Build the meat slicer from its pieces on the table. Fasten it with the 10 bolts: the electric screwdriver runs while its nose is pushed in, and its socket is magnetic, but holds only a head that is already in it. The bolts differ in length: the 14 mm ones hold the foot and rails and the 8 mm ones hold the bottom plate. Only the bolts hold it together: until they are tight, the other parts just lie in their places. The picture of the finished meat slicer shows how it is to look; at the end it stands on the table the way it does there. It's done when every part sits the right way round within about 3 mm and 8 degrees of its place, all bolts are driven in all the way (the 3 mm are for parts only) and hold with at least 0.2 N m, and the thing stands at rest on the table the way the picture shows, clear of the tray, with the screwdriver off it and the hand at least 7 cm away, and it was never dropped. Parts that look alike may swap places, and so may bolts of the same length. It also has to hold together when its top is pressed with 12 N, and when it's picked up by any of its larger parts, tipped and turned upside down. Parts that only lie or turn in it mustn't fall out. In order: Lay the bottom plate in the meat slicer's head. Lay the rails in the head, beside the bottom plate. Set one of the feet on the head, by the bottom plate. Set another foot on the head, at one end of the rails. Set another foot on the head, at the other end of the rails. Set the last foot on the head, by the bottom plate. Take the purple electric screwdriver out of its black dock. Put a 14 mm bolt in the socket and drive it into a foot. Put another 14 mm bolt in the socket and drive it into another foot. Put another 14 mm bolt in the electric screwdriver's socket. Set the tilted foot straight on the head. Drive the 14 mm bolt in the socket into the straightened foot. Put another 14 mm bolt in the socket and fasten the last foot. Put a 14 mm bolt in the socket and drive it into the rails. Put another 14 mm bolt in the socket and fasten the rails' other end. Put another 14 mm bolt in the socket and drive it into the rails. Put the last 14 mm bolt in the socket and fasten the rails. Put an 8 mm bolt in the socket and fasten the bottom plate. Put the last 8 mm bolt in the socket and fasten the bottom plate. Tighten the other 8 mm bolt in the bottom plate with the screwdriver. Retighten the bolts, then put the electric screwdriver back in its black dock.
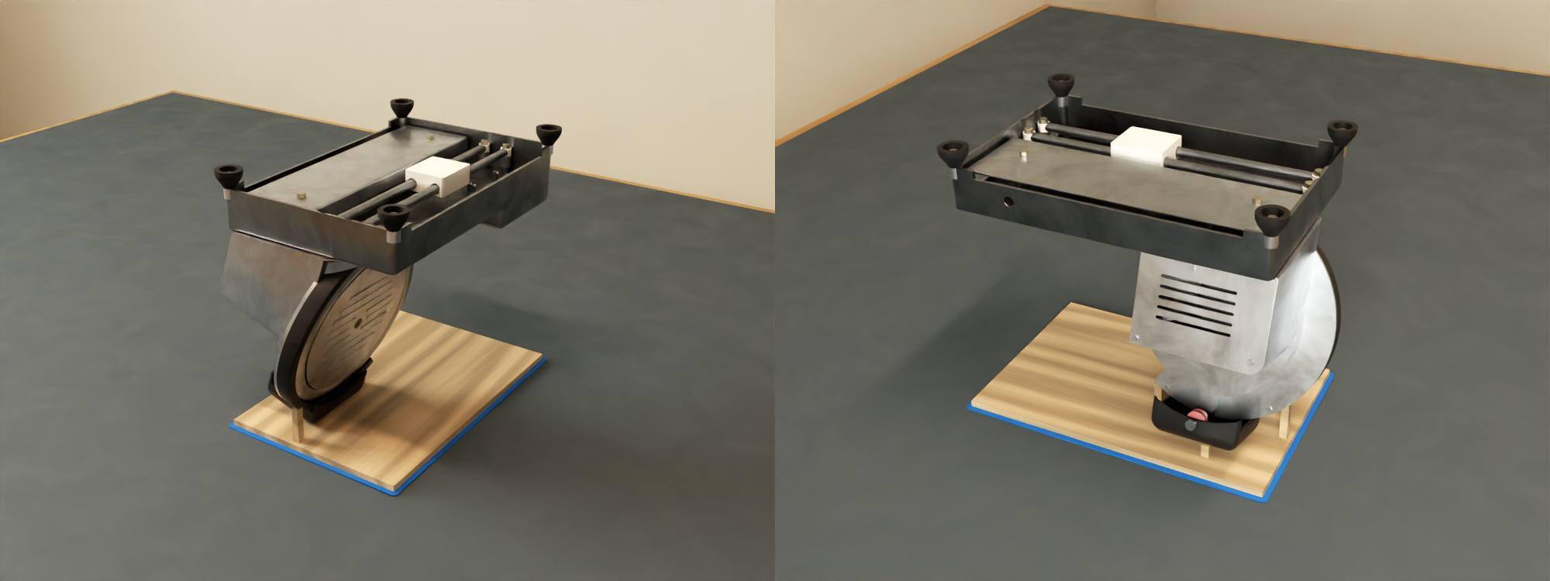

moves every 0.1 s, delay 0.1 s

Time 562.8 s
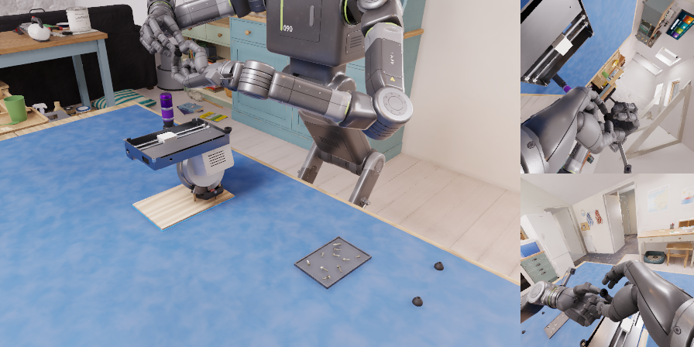C529 R448557501559558444445477419035t514521624i524572625m506572626r490540566l479539560e418562620 L449557500442442558560422482005t518467606i518438607m506455564r490458557l478458551e568587478

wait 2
Rt501502500m500498499
Rt501505500i500496500m500495499
R501499500m500495500
Rt500504500i500496500m500496500
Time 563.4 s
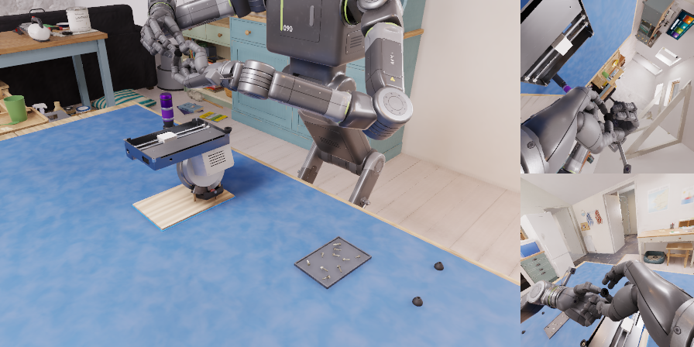C529 R449557501559558444445477419032t515523624i524571625m506570625r490540566l479539560e418563620 L450557500442442558560422482005t518467606i518438607m506455564r490458557l478458551e568587478

Rt500504500i500496500m500496500
Ri500496500m500495500
Rt500503500i500496500
Rt500504500i500496500m500496500
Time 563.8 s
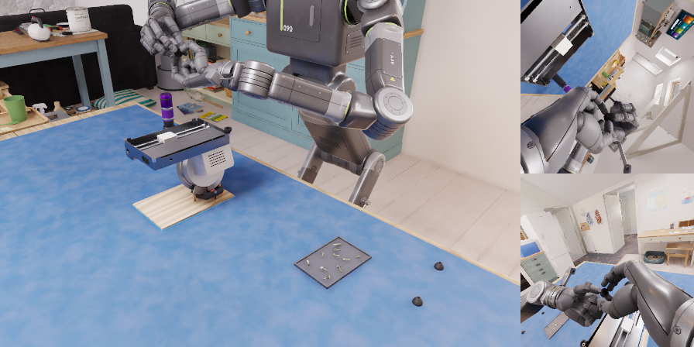C529 R449557501559558444445477419021t515528624i524566625m506564625r490540566l479539560e418563620 L450557500442442558560422482005t518467606i518438607m506455564r490458557l478458551e568587478

Ri500496500m500495500
Rt500504500i500496500m501500500
Rt499504500i500498500
Rt500502499i500499500m500498499r500500499
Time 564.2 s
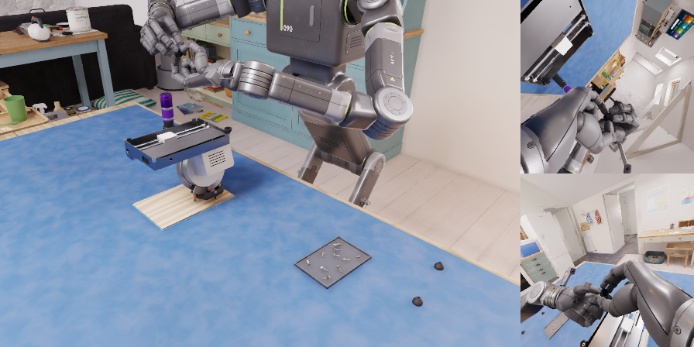C529 R449557501559558444445477419015t515532624i524562625m506561626r490540566l479539560e418563620 L450557501442443558560422482005t518467606i518438607m506455564r490458557l478458551e568587478

Rt500506498i499497499m499494498r500500497l500500498
Rt501506498
Rt501507498i499496498m500494498r500500497l501500497
Ri499496499r500500497
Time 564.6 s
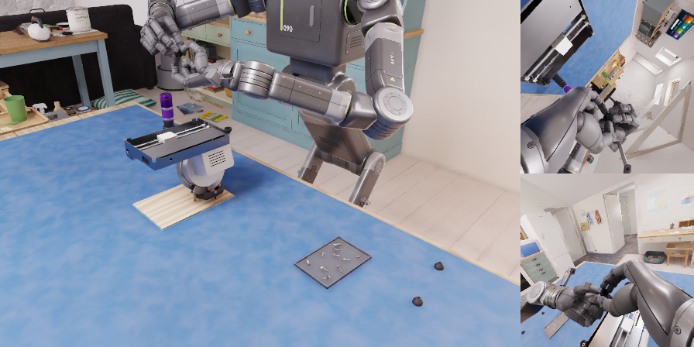C529 R449557501559558444445477419013t515533624i524561625m506561625r490540564l479539558e418563620 L450557501442442558560422482005t518467606i518438607m506455564r490458557l478458551e568587478

Rr500500497l501501497
Rr500500497
Rr500500497l500500498
Rl500500498
Rr500501498l500500498
